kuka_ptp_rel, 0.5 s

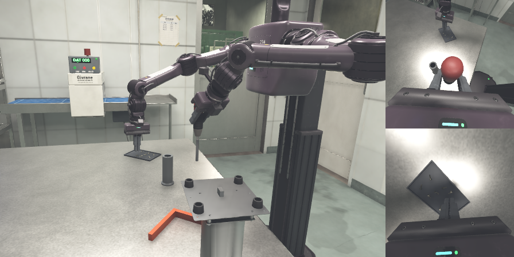R joints 75 19 -102 42 -67 2 15, 616 -207 35, 3 1 -100, 98 19 3, 2. L joints 53 78 -57 127 -53 9 67, 429 151 249, 23 -63 -75, -94 -34 0, 34. Torso joints 759. Base. Camera 687 989 447, -27 -93 -25, -96 27 3

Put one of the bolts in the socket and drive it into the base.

R: PTP_REL {A1 0.60, A2 11.78, A3 -1.80, A4 27.65, A5 13.11, A6 -7.53, A7 -16.82}
R: GRIP(0.4)
L: PTP_REL {A1 -0.18, A2 -0.22, A3 -0.18, A4 -0.36, A5 0.13, A6 -0.14, A7 -0.35}
L: GRIP(0.4)
